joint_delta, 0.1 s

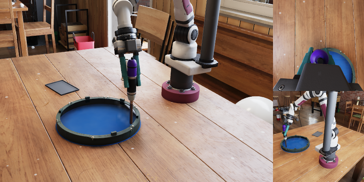R joints -18 19 107 17 56 -101, 362 216 205, 4 42 -91, 99 -10 0, 30. Camera 787 1018 585, -44 -80 -41, -88 47 3

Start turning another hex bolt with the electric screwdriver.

R505492493488518500470
